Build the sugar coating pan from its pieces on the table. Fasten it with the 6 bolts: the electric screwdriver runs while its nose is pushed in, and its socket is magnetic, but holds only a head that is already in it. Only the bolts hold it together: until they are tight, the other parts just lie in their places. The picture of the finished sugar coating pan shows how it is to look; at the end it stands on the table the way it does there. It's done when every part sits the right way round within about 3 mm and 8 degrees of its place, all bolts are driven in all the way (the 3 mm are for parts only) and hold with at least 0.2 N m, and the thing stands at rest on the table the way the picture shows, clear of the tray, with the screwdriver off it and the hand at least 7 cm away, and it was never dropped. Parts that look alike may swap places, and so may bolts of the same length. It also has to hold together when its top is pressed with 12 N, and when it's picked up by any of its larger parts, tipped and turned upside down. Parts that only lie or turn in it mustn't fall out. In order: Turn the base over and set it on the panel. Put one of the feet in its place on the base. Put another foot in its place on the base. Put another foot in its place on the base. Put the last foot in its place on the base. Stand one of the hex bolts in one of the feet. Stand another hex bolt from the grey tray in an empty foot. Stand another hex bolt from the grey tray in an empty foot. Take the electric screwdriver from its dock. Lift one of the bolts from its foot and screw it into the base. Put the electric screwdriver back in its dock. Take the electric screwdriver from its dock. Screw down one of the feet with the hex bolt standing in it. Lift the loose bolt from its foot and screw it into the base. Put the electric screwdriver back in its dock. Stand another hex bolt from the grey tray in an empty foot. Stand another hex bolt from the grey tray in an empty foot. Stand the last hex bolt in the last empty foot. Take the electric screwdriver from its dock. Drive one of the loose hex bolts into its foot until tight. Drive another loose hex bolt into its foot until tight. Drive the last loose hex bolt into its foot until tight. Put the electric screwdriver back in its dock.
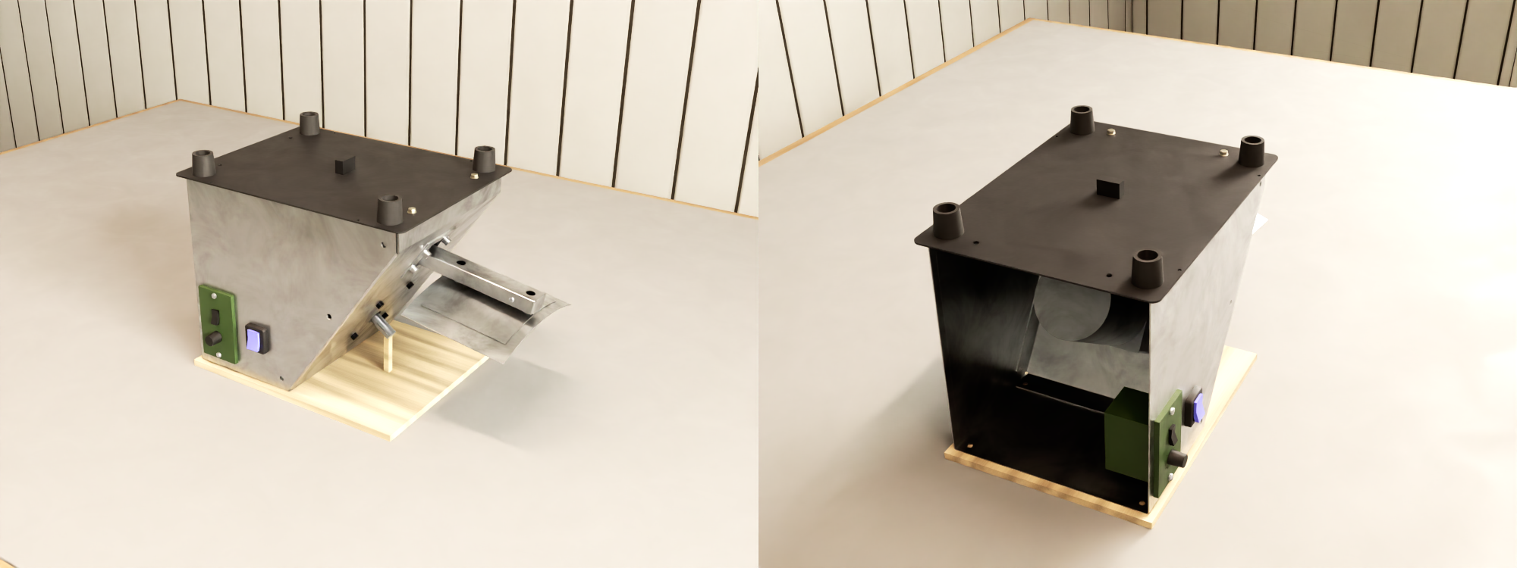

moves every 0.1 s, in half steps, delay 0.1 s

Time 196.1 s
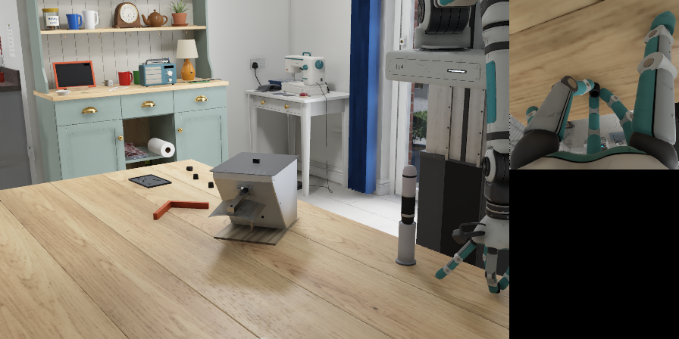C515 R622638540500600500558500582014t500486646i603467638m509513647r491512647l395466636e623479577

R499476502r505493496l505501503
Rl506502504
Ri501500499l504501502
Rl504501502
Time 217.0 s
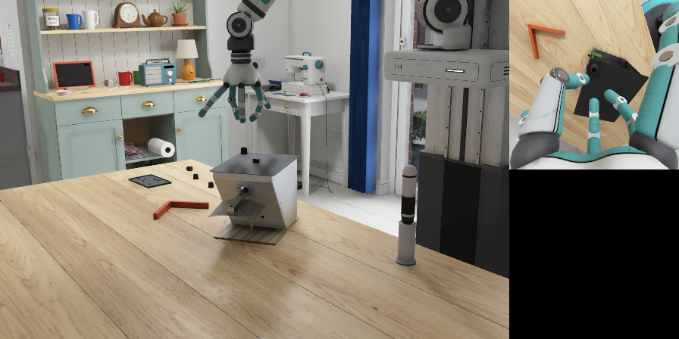C515 R490568674500600500556500417036t500474646i612463629m516521647r484521647l387464629e564435668

R503414499
R503422499
R503440499
R503458499
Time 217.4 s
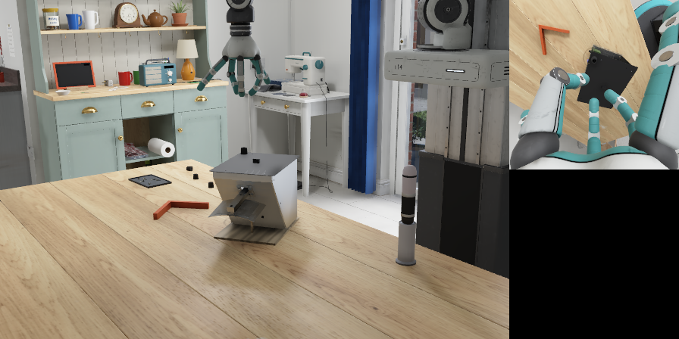C515 R490550674500600500556500417036t500474646i612463629m516521647r484521647l387464629e573428667

R503478502
hold
hold
hold
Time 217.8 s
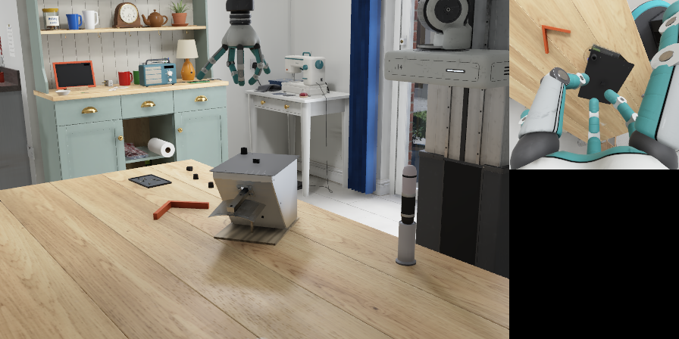C515 R490545674500600500556500417036t500474646i612463629m516521647r484521647l387464629e575426667

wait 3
B500498500
B500492500
B500483500
B500474500
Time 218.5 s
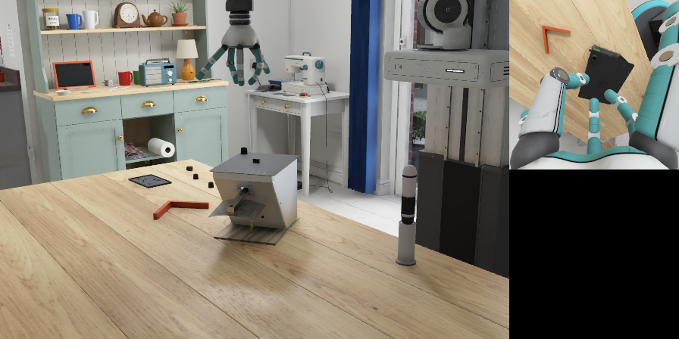C515 R490545675500600501556500417036t500474646i612463629m516521647r484521647l387464629e575427668

B500465499
B499457499
B499451500
B500446500
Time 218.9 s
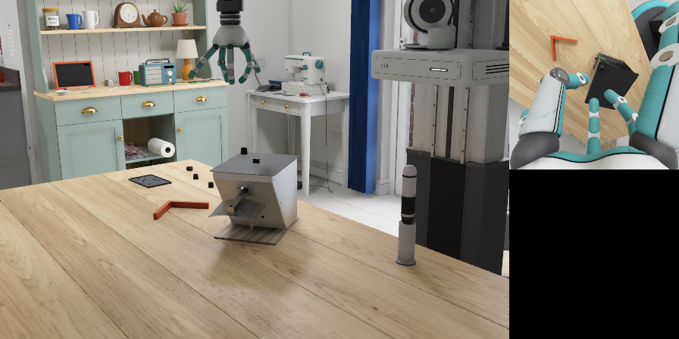C515 R482545687500600501556500417036t500474646i612463629m516521647r484521647l387464629e567427680

B500441499
B499438499
B499436499
B500435499
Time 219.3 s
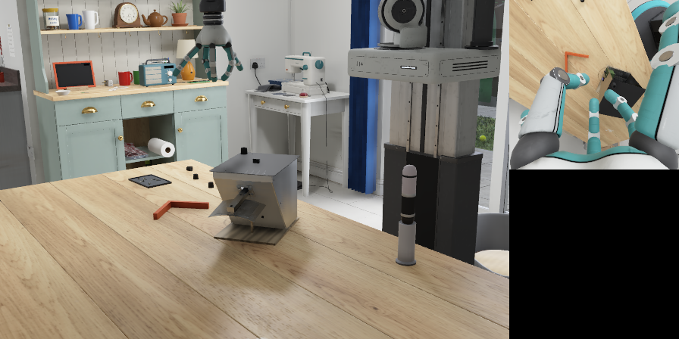C515 R468545708500600500556500417036t500474646i612463629m516521647r484521647l387464629e553427701

B500436499
B500438499
B499441499
B499446500
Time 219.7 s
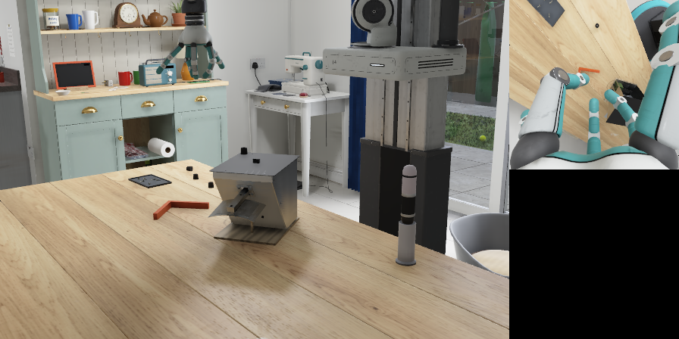C515 R450545735501600500556500417036t500474646i612463629m516521647r484521647l387464629e534427729

B500452500
B500459499
B500466499
B500474500
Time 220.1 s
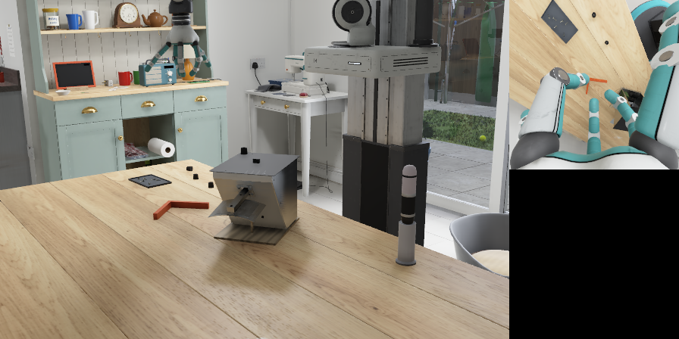C515 R440545750501600500556500417036t500474646i612463629m516521647r484521647l387464629e525426742

B500483500
B500492500
hold
hold
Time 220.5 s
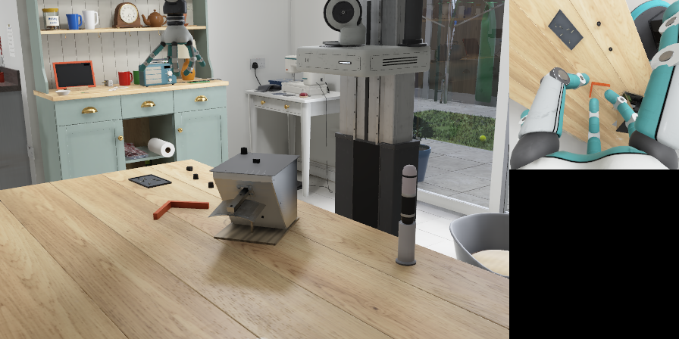C515 R436545757501600500556500417036t500474646i612463629m516521647r484521647l387464629e521426749

hold
hold
hold
hold
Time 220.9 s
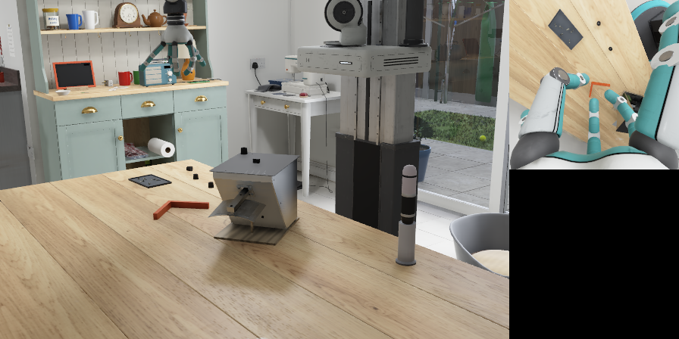C515 R436545756501600500556500417036t500474646i612463629m516521647r484521647l387464629e521427749

R503498499
hold
hold
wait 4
R502508501e500510500
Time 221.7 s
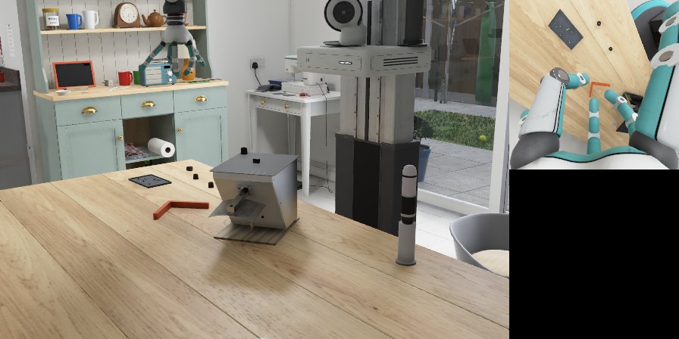C515 R436545756501600500556500417036t500474646i612463629m516521647r484521647l387464629e521427748

R502522501e500524500
R504536501e500538500
R504546501e503550499
R503556499e503560499
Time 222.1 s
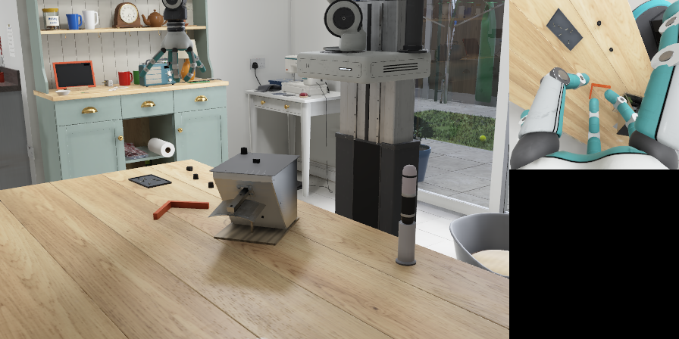C515 R436551756501600500556500417036t500474646i612463629m516521647r484521647l387464629e521431749

R502560501e503568499
R502562501e506574499
R502562501e510576500
R504556501e513578499
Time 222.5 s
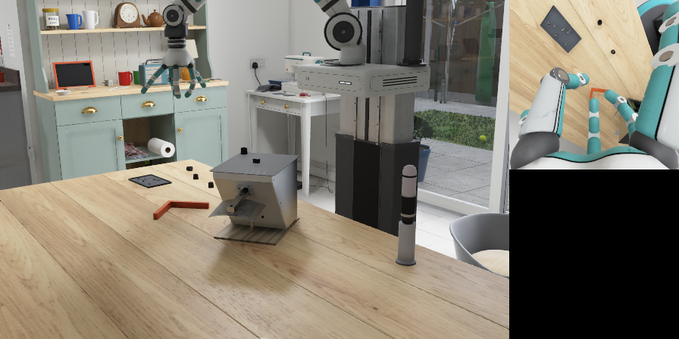C515 R436565756501600500556500417036t500474646i612463629m516521647r484521647l387464629e519442749

R504546501e518574498
R502534501e518564498
R502522501e518552498
Re516534498
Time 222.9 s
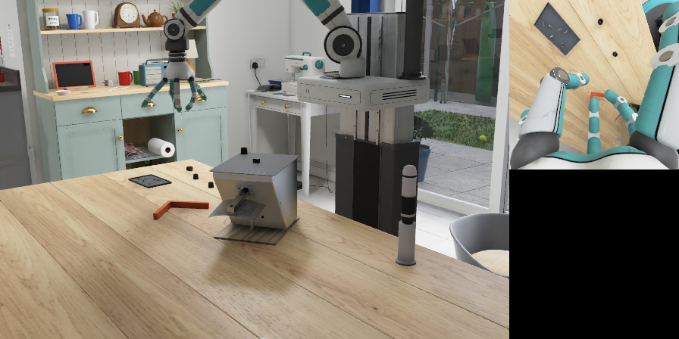C515 R436575756501600500556500417036t500474646i612463629m516521647r484521647l387464629e519453749

hold
hold
hold
hold
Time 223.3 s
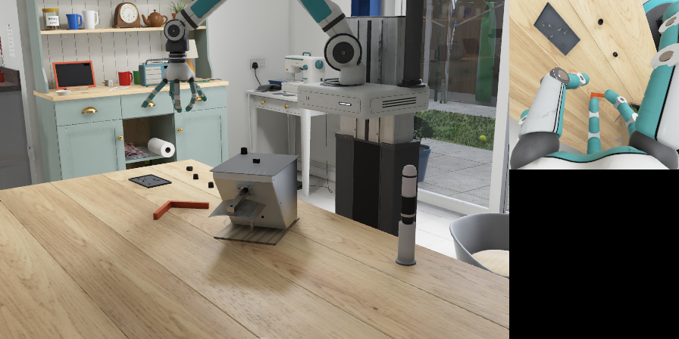C515 R436575756500600500556500417036t500474646i612463629m516521647r484521647l387464629e521457749

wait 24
Rt500499500m500501500r500501500
R508498498t500496500m502503500r498503500
R517500497
R523526494
